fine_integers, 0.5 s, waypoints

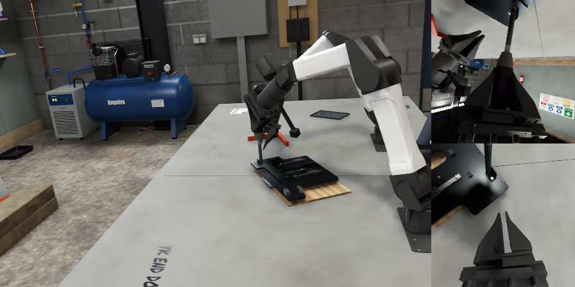R 474 -128 56, 26 52 -81, 96 -3 29, 11. L 472 -35 150, 60 -49 -63, 64 77 1, 30. Camera 276 1222 540, 25 -91 -32, -97 -23 -10
47441,-12837,5556,-19491,-20541,-8715,1077,47178,-3491,14984,7787,21428,-3548,2972

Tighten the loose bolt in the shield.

49028,-21794,8730,-20126,-21320,-9118,1326,47173,-3478,14676,7787,21427,-3548,1926
